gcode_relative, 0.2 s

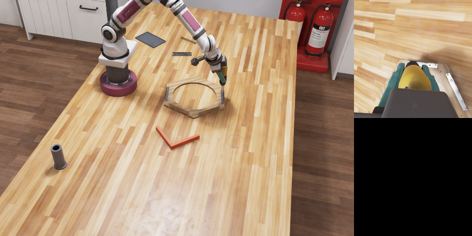R 481 14 139, 28 43 -86, 18 -90 -40, 31. Camera 603 -1361 1107, -17 73 -66, 97 25 2

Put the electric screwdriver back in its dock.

G91 G1 X-0.1 Y-3.5 Z-0.5 A1.2 B0.3 C0.0 S0.1
